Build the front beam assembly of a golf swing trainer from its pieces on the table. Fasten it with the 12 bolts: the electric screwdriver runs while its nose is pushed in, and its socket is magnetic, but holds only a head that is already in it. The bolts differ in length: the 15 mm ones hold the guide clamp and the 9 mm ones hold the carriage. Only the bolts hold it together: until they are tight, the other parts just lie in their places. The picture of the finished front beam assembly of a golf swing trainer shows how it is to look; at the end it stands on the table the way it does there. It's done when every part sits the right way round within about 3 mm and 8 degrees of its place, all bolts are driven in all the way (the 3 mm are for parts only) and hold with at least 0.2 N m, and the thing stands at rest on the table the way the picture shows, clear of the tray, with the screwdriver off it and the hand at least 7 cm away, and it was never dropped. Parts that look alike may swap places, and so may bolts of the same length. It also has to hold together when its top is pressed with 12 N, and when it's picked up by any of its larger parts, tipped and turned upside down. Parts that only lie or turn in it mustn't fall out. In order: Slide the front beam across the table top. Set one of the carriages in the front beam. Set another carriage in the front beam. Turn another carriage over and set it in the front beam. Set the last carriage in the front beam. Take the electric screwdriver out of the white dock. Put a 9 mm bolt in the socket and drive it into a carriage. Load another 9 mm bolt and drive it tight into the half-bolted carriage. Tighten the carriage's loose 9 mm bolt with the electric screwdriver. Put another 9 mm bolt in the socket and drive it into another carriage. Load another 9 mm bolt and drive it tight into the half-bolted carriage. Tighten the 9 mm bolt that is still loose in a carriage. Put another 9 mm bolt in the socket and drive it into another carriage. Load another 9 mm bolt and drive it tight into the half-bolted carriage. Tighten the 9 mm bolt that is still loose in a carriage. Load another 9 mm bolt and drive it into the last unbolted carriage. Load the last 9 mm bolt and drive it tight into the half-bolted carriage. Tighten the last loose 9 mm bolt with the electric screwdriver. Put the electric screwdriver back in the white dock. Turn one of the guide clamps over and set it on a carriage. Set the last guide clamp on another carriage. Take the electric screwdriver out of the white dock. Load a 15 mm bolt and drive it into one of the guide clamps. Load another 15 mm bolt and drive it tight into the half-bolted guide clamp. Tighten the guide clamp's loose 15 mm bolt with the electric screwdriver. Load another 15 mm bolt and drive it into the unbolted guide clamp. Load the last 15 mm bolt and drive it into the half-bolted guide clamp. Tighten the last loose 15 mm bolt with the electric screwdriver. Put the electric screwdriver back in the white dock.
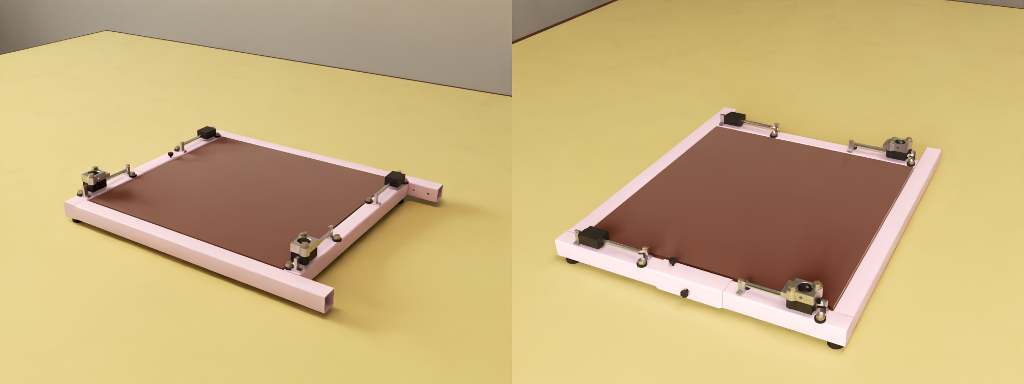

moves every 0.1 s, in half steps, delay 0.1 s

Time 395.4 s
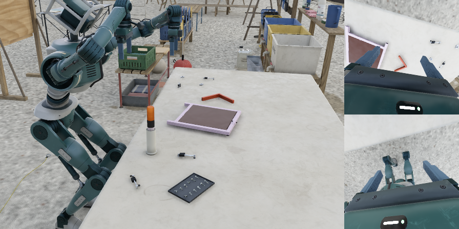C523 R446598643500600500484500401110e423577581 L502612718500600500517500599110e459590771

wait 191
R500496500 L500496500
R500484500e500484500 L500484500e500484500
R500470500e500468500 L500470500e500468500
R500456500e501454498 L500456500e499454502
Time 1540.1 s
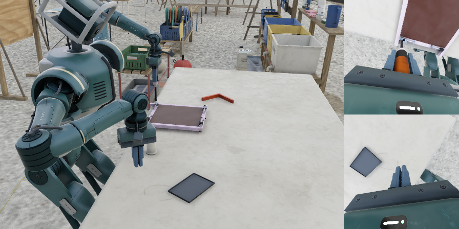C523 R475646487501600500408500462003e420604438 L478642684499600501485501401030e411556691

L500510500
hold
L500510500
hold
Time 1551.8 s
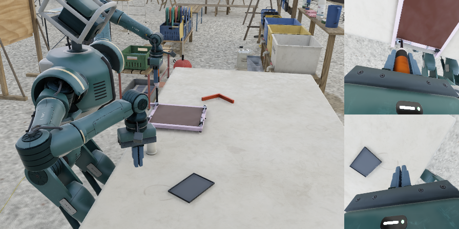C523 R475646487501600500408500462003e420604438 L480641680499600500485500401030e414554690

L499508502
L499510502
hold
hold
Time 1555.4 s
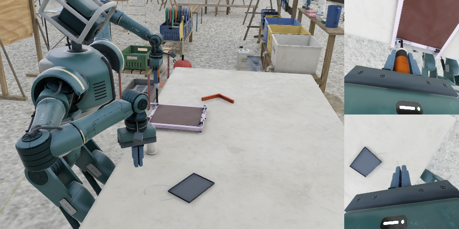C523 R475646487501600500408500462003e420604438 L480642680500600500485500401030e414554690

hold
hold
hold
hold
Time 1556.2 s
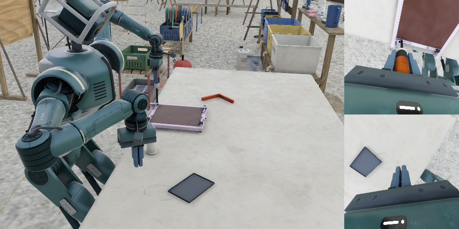C523 R475646487501600500408500462003e420604438 L480642680500600500485500401030e414554690

hold
hold
hold
hold
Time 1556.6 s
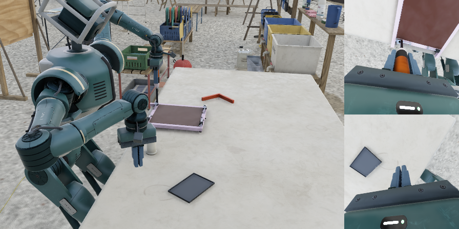C523 R475646487501600500408500462003e420604438 L480642680500600500485500401030e414554690

hold
hold
hold
hold
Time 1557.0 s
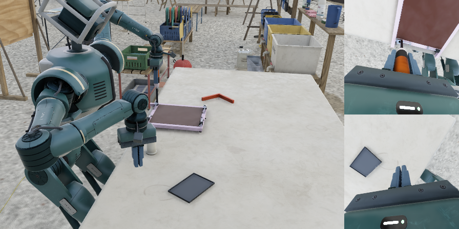C523 R475646487501600500408500462003e420604438 L480642680500600500485500401030e414554690

hold
hold
hold
hold
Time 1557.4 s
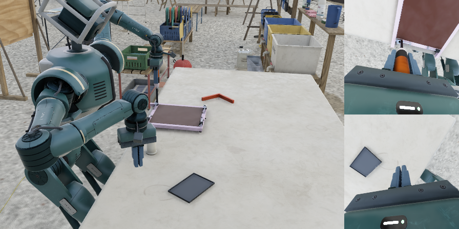C523 R475646487501600500408500462003e420604438 L480642680500600500485500401030e414554690

hold
hold
hold
hold
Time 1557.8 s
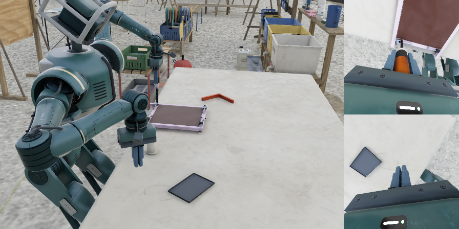C523 R475646487501600500408500462003e420604438 L480642680500600500485500401030e414554690

hold
hold
hold
hold
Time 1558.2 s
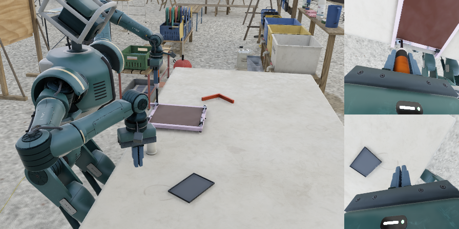C523 R475646487501600500408500462003e420604438 L480642680500600500485500401030e414554690

hold
hold
hold
hold
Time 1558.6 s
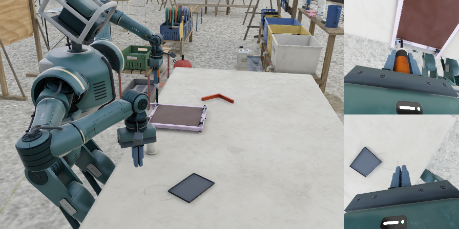C523 R475646487501600500408500462003e420604438 L480642680500600500485500401030e414554690

hold
hold
hold
hold
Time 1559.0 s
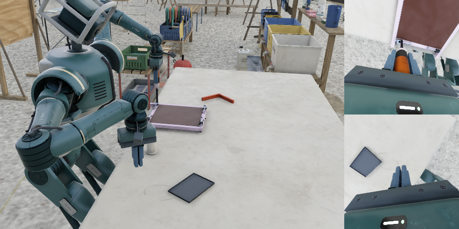C523 R475646487501600500408500462003e420604438 L480642680500600500485500401030e414554690

Le495520513
Le488540526
Le487550529
Le487552527
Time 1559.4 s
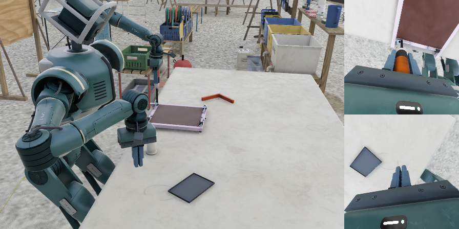C523 R475646487501600500408500462003e420604438 L480642680500600500485500401030e412560694

Le489552524
Le490552522
Le491552520
Le495550518
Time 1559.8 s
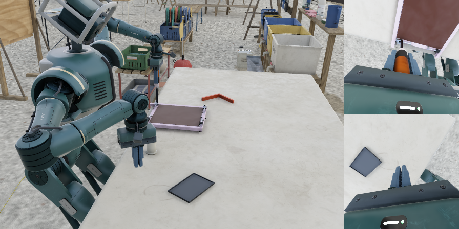C523 R475646487501600500408500462003e420604438 L480642680500600500485500401030e409571698

Le496548516
hold
L499508502500498500500
L500502500500496500500e499506502
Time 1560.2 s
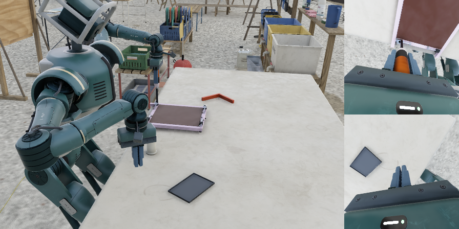C523 R475646487501600500408500462003e420604438 L480642680500600500486500401030e409577700

L500494500500494500500
L500486500
L498478499500496500500
L497468496
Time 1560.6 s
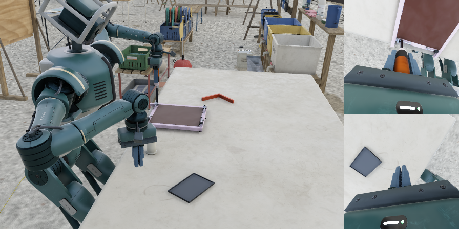C523 R475646487500600500408500462003e420604438 L480639680500600500489500401030e408578700

L498470495
L500474484
L501476469
L501476448
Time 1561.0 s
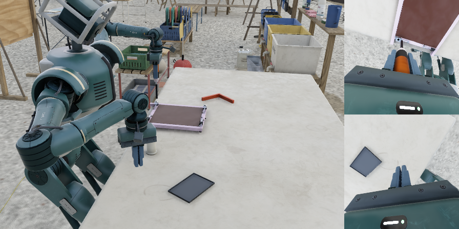C523 R475646487501600500408500462003e420604438 L480633676500600500489500401030e409578700

L498474428
L498478415e553524515
L501484410500502500500
L503488411
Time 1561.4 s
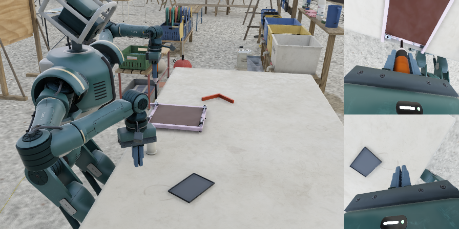C523 R475646487501600500408500462003e420604438 L480629657500600501489501401030e420582703

L500488411
L503486411
L506488410497500501500e665604469
L507490411e647562450
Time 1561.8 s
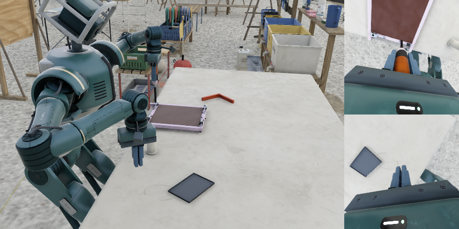C523 R475646487500600500408500462003e420604438 L480626640500600500488500401030e450601702

L504486413500502500500e624514444
L501486414e607488442
L500488411e592470439
Re502502501 L498488410e580454436
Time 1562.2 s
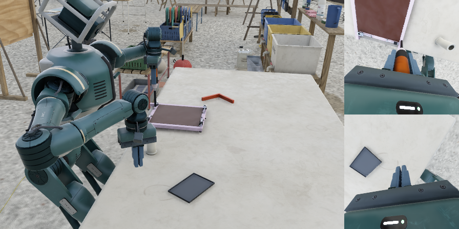C523 R475646487500600500408500462003e420603438 L481624621500600501488501401030e474601688

L495484413498502499500e566440438
L494484415e556434435
L497482410e550430429
L498488408499502502500e544432424
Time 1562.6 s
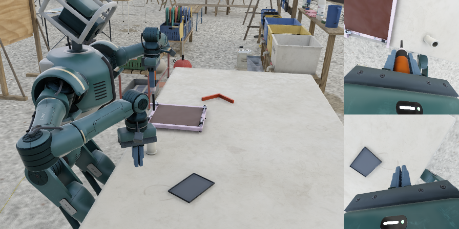C523 R475646487501600500408500462003e420604438 L480621603501600501487501401030e487587674

L499490409
L501488410e538462414
L500488404
L499488406
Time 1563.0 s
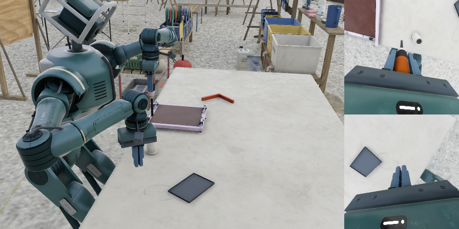C523 R475646487501600500408500462003e420604438 L480618583500600502486501401030e496577654

L498492419497502501500
L499492438
L500494457
L501496473498500499500
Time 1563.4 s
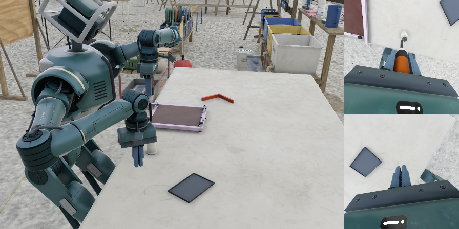C523 R475646487500600500408500462003e420604438 L480617569500600501485501401030e499574640

hold
hold
L500498500
hold
